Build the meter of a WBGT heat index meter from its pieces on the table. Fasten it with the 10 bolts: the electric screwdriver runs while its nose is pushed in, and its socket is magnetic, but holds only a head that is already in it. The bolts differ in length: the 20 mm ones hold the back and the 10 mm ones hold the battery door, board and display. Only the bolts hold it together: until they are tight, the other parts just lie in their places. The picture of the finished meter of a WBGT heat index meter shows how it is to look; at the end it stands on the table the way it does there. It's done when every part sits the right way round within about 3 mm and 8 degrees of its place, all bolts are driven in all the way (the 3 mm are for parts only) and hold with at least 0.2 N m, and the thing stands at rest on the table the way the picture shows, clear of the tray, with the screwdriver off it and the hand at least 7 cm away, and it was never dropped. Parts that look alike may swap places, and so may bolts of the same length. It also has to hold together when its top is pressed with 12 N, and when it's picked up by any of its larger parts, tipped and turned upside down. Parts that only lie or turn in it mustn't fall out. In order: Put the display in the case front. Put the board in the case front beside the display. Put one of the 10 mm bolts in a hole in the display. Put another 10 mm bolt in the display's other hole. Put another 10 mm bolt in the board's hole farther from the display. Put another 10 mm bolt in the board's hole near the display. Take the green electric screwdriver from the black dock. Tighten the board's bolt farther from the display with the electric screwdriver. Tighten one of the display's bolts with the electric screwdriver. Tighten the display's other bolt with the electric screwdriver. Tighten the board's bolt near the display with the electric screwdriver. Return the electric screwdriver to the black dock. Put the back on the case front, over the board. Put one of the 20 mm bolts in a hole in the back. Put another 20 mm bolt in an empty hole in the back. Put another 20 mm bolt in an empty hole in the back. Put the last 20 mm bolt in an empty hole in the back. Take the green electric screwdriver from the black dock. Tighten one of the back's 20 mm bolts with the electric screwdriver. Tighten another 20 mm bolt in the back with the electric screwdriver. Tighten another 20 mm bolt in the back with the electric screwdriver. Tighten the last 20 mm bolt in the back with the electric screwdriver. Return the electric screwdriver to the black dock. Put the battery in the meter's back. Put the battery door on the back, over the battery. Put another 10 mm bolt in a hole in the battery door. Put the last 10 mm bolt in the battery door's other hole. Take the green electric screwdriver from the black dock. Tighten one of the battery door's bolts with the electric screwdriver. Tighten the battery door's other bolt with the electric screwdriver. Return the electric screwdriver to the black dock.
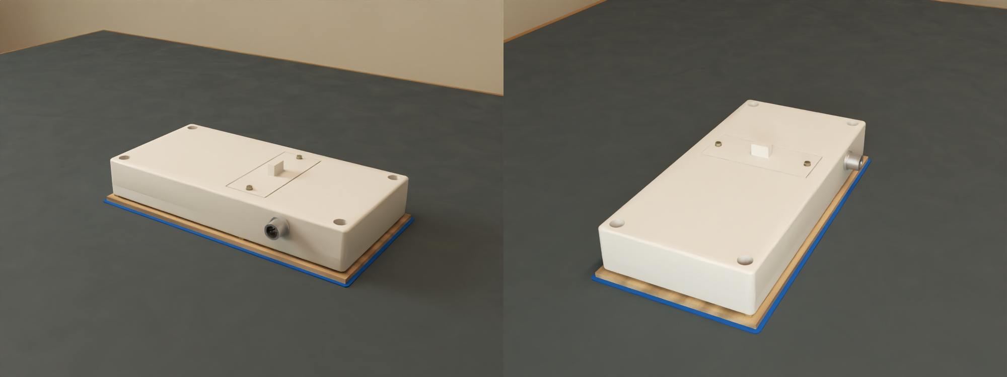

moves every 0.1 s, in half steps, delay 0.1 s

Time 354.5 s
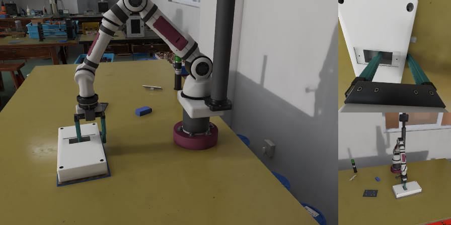C524 R428635469500600497594501535070

R500502500
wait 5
R500500500
R500494500
R499476499
R497456497
R497442497
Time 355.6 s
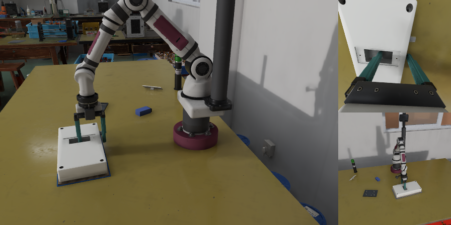C524 R428633469500600497594501535070

R497434500
R499436501
R500442500
R501458501
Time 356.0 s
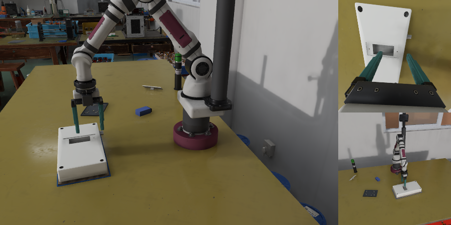C524 R428620469500600497594501535070

R501476501
R500492500
R500498500
hold
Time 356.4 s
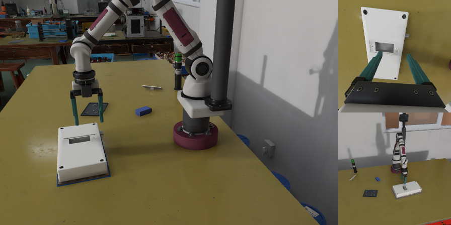C524 R428614469500600498594501535070

hold
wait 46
R500500500500500500497
R499500507500504500507
R494500519499510501490
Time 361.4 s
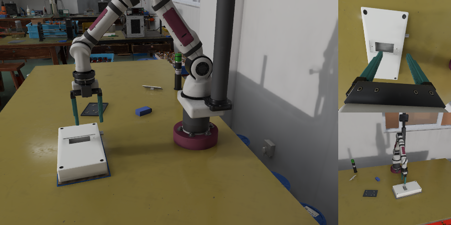C524 R428614469501600498594500534067

R487502545499524501488
R481502569497538500473
R476504589496548502500
R473506598496554502483
